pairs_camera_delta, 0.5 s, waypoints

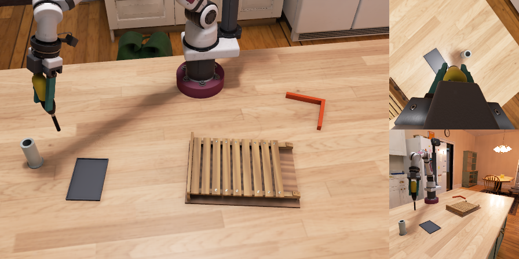R -385 -70 1063, -24 81 54, -77 -49 40, 34. Camera 995, 0 -68 -74

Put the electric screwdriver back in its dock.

position x=-90 y=+14 z=+13 rotation rx=-0.5 ry=-0.4 rz=+0.3 grip=-34
